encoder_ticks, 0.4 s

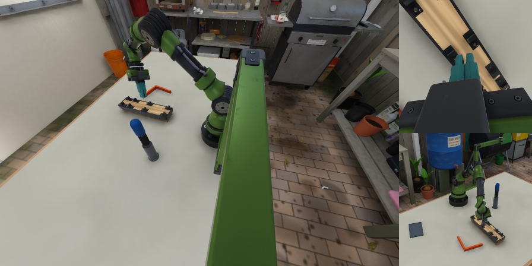R joints -1 44 -35 82 7 105 134, 427 -91 107, -16 42 -89, 52 81 29, 5. Camera -3 427 540, 14 -60 -78, -97 -23 0
2041,2550,1651,2978,2129,3238,3571,5

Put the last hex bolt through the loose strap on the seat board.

1904,2511,1612,3043,2186,2907,3591,0
